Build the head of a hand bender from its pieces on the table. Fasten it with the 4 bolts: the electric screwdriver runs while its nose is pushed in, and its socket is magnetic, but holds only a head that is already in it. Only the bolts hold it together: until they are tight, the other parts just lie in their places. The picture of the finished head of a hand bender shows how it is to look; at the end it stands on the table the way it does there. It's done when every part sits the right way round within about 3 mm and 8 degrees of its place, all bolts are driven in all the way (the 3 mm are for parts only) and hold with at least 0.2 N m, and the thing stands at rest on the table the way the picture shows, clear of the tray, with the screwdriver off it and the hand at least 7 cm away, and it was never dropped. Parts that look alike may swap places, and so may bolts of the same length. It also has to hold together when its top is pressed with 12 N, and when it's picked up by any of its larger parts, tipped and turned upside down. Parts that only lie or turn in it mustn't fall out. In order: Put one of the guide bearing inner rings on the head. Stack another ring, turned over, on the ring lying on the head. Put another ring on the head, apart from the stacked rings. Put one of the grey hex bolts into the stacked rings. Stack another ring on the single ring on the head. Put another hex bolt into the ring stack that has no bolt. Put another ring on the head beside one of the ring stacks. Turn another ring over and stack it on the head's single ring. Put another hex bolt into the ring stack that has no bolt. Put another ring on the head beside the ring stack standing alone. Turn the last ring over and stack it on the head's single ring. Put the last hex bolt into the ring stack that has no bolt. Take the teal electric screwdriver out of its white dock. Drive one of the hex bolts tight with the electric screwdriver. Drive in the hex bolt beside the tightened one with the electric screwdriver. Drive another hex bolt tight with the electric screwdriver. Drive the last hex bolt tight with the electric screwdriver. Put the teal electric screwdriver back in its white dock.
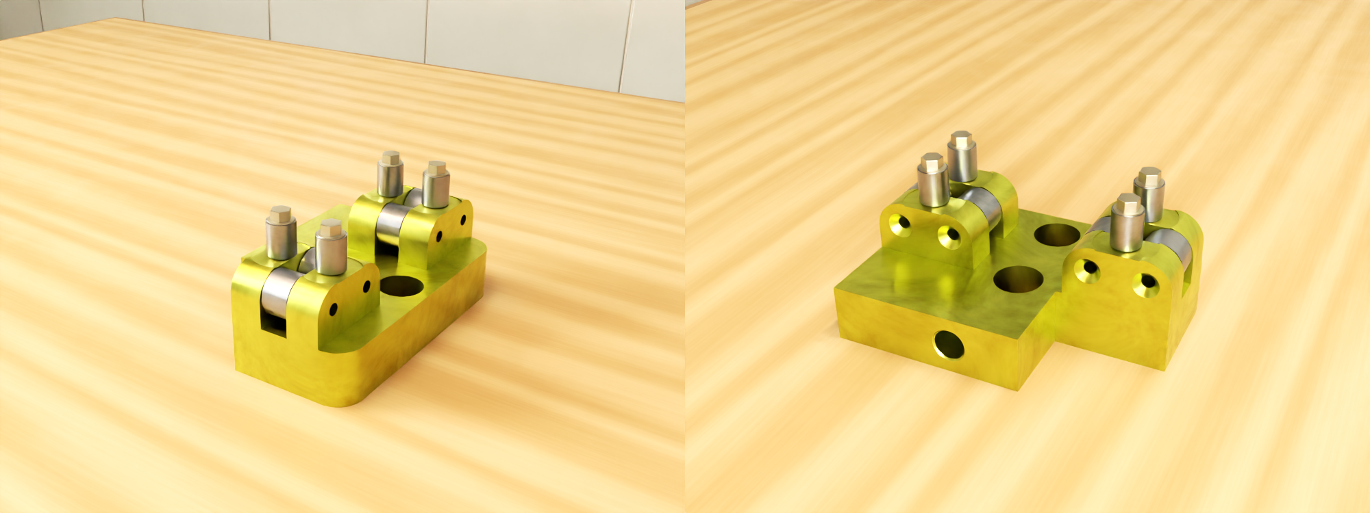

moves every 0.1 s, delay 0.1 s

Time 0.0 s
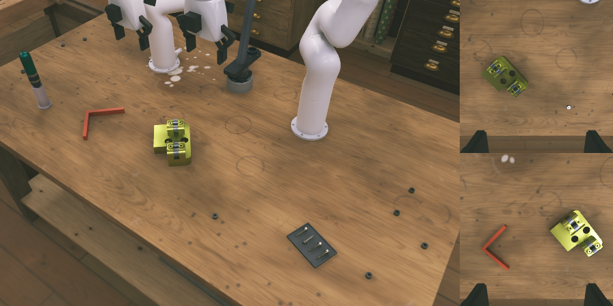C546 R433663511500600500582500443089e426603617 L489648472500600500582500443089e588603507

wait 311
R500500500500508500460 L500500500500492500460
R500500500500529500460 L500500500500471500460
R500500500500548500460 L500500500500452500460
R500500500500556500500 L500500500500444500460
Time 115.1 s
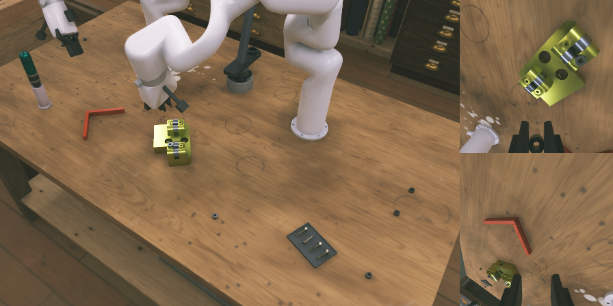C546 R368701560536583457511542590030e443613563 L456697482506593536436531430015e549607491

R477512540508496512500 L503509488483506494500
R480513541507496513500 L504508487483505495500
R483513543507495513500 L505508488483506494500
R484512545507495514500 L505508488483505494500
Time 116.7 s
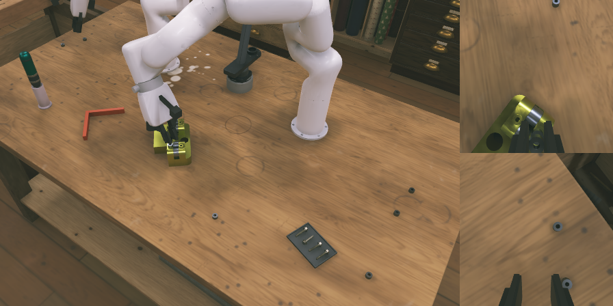C546 R344721638467593482460504591030e426602594 L460716468529591469426500432015e537612493

R498518510 L500500500
R498512502 Le500501496
R499506499
hold
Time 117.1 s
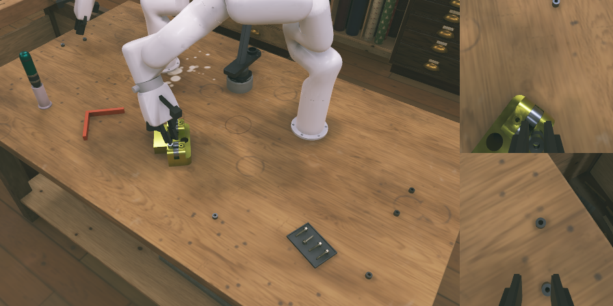C546 R343728644462591481457501590030e426602611 L460716468529591469426500432015e538612492

R500500500
hold
hold
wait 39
R500495500 L500503500
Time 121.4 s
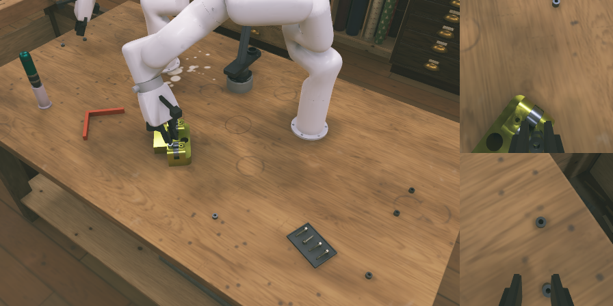C546 R343728644462591482457500590030e425603612 L460716468529591469426500432015e538612492

R499489500500499500500 L500506500
R489486497500495500500 L500507500
R478489492500490500500 L500505500
R467495487500486500500 L500504500
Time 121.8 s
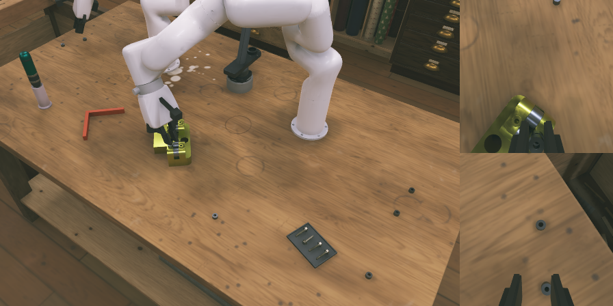C546 R342725643463591481455500589030e425602608 L460718468529591469426500432015e537612491

R462502484500484500500e493510548 L500505499
R464505486500485500500
R470507488500487500500
R483509494500492500500 L500500500
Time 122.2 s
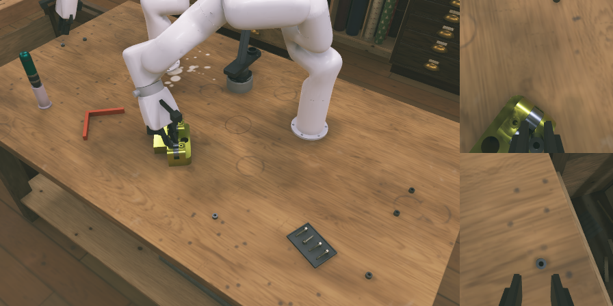C546 R327724637468591473437500577030e423606624 L460720468529591469426500432015e536613491

R493510496
R499507500
hold
hold
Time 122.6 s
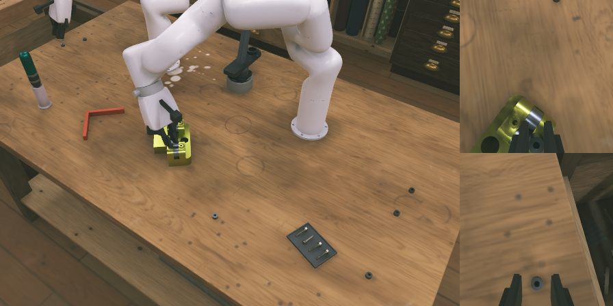C546 R323728635470591471431501573030e419609631 L460720468529591469426500432015e536613491

hold
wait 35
L500500500500500500514
L500500500500500500508
hold
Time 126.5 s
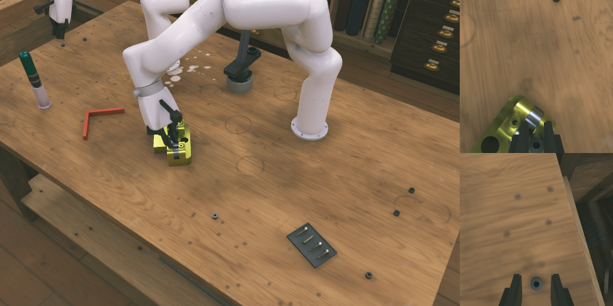C546 R323728635470591471431500573030e419609631 L460720468529591469426500432015e536613491

hold
hold
R500502500 L500496500
R500506500 L500490500500500500496
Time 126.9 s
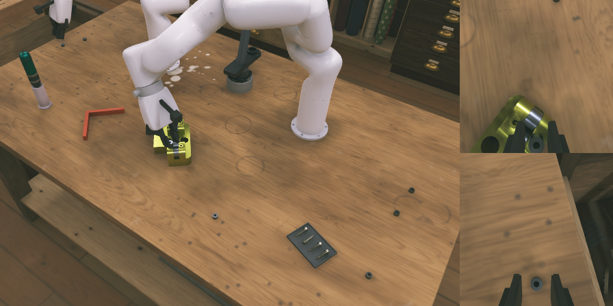C546 R323728635470591471431500573030e419609631 L460720468529591469426500432023e536613491

R500511499 L502480498500501501500
R500515499 L507473495501503501500
R500515499 L516476486503508501500
R500514500 L527487478504514502500
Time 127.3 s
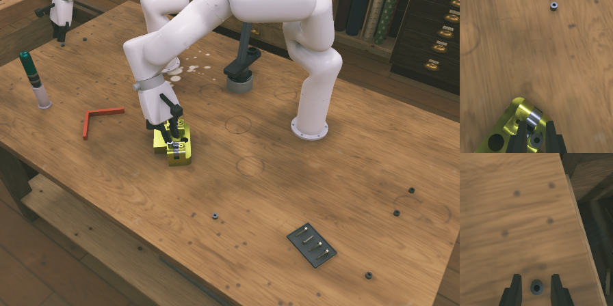C546 R323732635470591471431500573030e417611634 L461713467527591469425499434019e541610493

R499511500 L537500472505516503500
R500508500 L538503472505517503500
R500505500 L538503471506518503500
R500502499500500500478 L538503472506518503500
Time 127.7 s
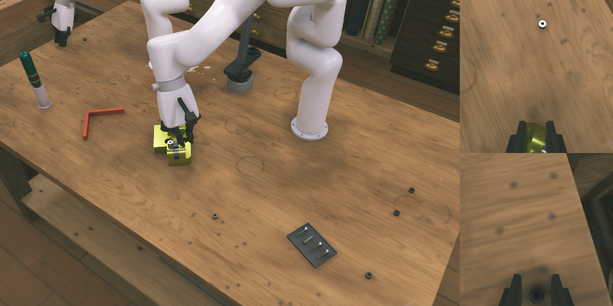C546 R323737635470591471432501573030e415614637 L474710457517594469412500452019e556603500

L539502471506518503500
L537503474506518502500
L538504472506518501500
L537504472506518501500
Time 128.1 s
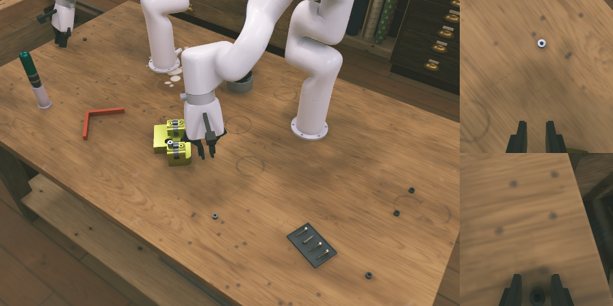C546 R323738635470591471431501573030e415614638 L490711446506597475403500477019e567601507

L537503472506518501500
L539503471507517500500
L538502471507518500500
L537503472506518499500
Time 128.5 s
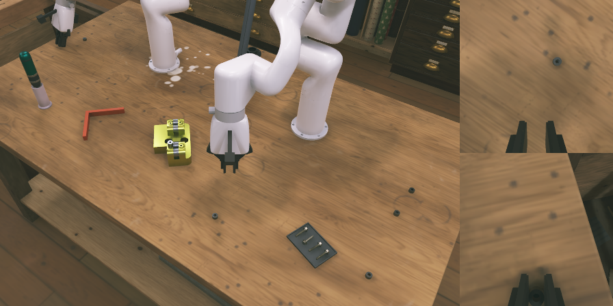C546 R323738635470591471432501573016e415614638 L506712434500599483400500502019e571601509

R500496500 L536503472506518499500
R500491500 L537504472506518498500
R499485501 L539503471506518498500
R500481500e507490486 L538503472505518498500
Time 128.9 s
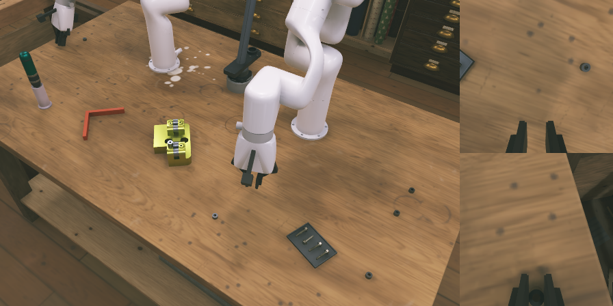C546 R323736635470591471432500573015e416613637 L522714422498600493404500528019e571601505

R500481500 L539503471505518497500
R500486499 L537503473506518496500
R501494501 L536502473505518496500
R500497500 L538501471505518496500
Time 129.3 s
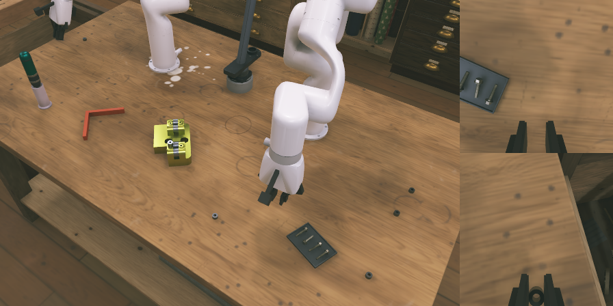C546 R323729635470591471432500573015e418610632 L538715411501600501415500552019e569602497

L538502472505518496500
L537503474504517496500
L532507478503514496500
L524511483502511497500
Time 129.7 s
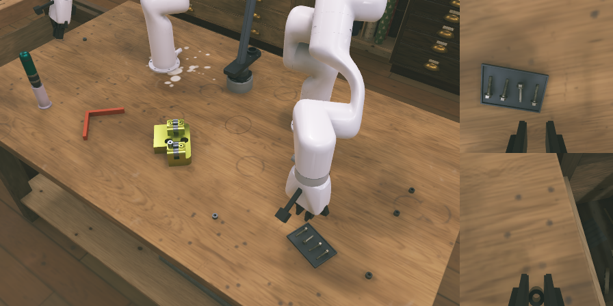C546 R323728635470591471432501573015e419609631 L554716399507599507431500573019e566604487

L514513490501507498500
L506512496500503499500
L500508499
hold
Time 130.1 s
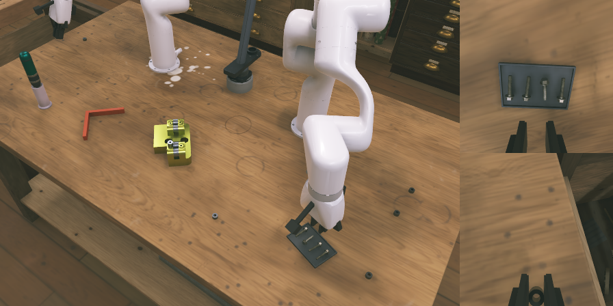C546 R323728635470591471431501573015e419609631 L561721395511599508440500580019e565607481

hold
hold
hold
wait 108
Re502502505
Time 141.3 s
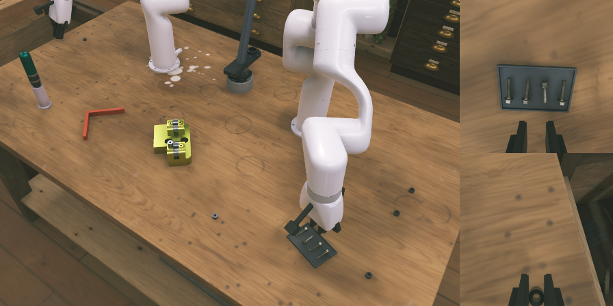C546 R323728635470591471432501573015e419609631 L561722395511599508440500580019e564607481

Re506504511
Re508505515
Re508505514 L500500500501500499503
R501498495 L498502500502499498500
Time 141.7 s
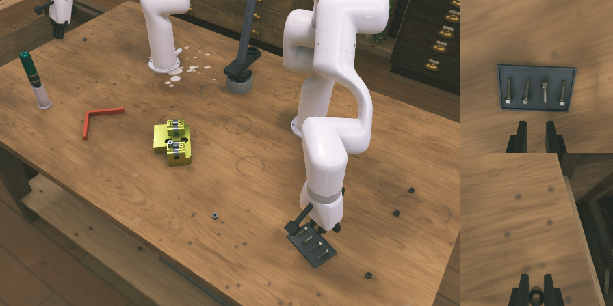C546 R323728635470591471432501573015e421611635 L561722395511599508440500580019e564607481

R503495487 L495505500503498496497
R506490473500499501500 L492508500505497493500
R510486464 L489511500507497490500
R511483455 L489514500507497490500
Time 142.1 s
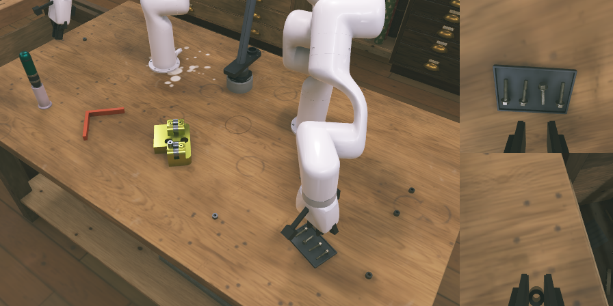C546 R324726630469591471431500573015e423609633 L559723395516598513438500578021e562608477

R511482451 L491515501506497492500
R512483450 L496513500504498496500
R513483450499499499500 L497510500
R514483451 L500506500
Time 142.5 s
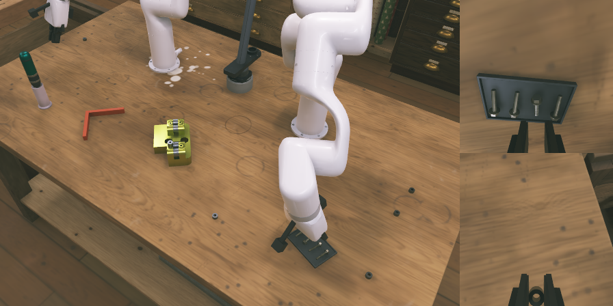C546 R329719610469591471431499572015e430604621 L556729395526594522435500576017e556614470

R513481448499499500500
R513482448
R512482449500499500500
R512483451
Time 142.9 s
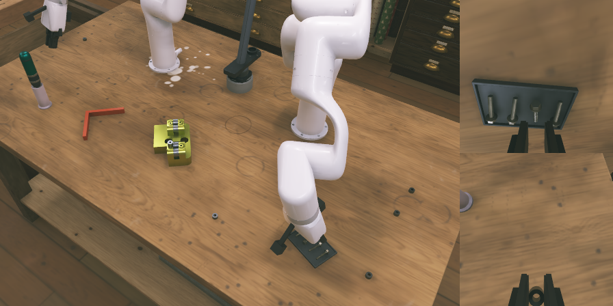C546 R335711589470591471431500572015e439603620 L556731395526594522435500576017e556614469

R513483451500499500500
R516483450499498500500
R519486452
R521487455
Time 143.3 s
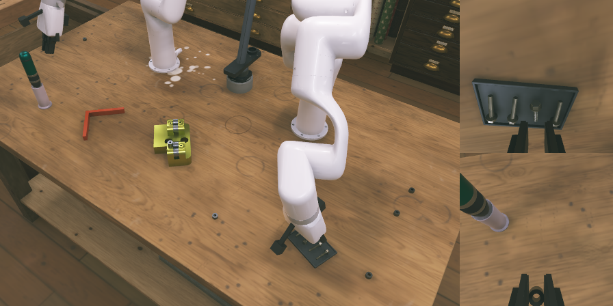C546 R341704568470591471430500571015e445603619 L556731395526594522435500576017e556614469

R524488453500499500500
R525490457
R528491458
R531492459499499500500
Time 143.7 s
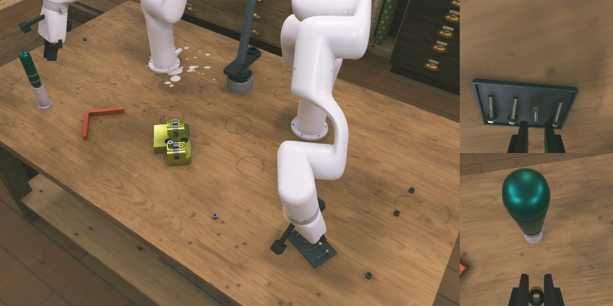C546 R351699549470591471429500570015e449604618 L556731395526594522435500576017e556614469

R534493458
R537496462500499500500
R539498465
R542500469500499499500
